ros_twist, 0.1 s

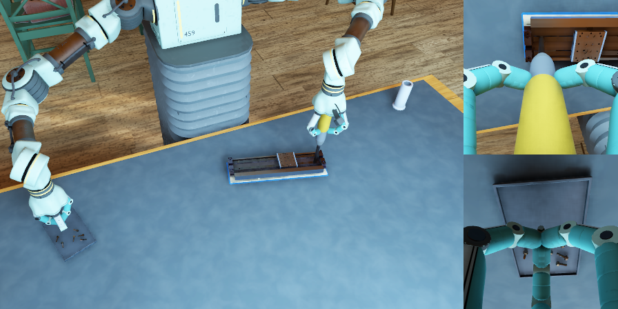R 463 -556 33, 1 0 -100, 26 97 0, 0, tips 0 -7 133, 7 4 133, -6 5 133. L 512 232 162, 1 -1 -100, 26 -97 2, 24, tips 0 23 132, 16 -9 132, -17 -9 132. Base. Camera 1218 -331 986, -63 24 -73, 36 93 0

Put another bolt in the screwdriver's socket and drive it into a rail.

right_twist: {linear: {x: 0.006, y: 0.043, z: 0.042}, angular: {x: 0.08, y: -0.03, z: 0.46}}
right_gripper: {position: 0.000}
right_thumb: {thumb_x: 0.000, thumb_y: 0.000, thumb_z: 0.000}
right_index: {index_x: 0.000, index_y: 0.000, index_z: 0.000}
right_middle: {middle_x: 0.000, middle_y: 0.000, middle_z: 0.000}
left_twist: {linear: {x: 0.000, y: 0.000, z: 0.000}, angular: {x: 0.00, y: 0.00, z: 0.00}}
left_gripper: {position: 0.009}
left_thumb: {thumb_x: 0.000, thumb_y: 0.000, thumb_z: 0.000}
left_index: {index_x: 0.000, index_y: 0.000, index_z: 0.000}
left_middle: {middle_x: 0.000, middle_y: 0.000, middle_z: 0.000}
cmd_vel: {linear: {x: 0.000, y: 0.000}, angular: {z: 0.00}}
